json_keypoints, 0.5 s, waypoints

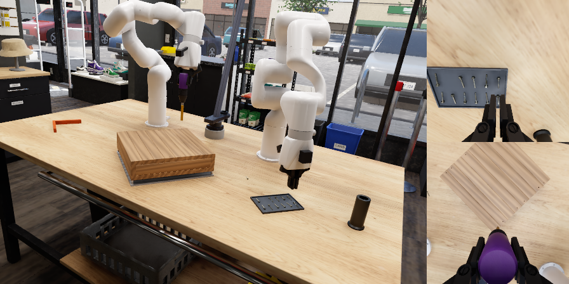R 245 -32 309, 35 8 -93, 20 -98 -1, 36. L 378 523 74, 4 5 -100, -76 64 0, 5. Camera 1324 738 522, -82 -46 -34, -51 85 9
{"right": {"points": [202.9, -41.7, 421.2, 239.6, -4.5, 309.6, 251.1, -59.6, 309.2]}, "left": {"points": [372.9, 516.6, 193.3, 368.5, 530.9, 73.6, 387.5, 514.9, 73.6]}}

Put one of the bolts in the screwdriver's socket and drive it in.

{"right": {"points": [212.0, 0.7, 464.3, 251.7, 21.3, 352.5, 256.4, 1.0, 352.4]}, "left": {"points": [371.9, 518.7, 152.7, 366.4, 533.7, 33.0, 387.6, 516.4, 33.0]}}
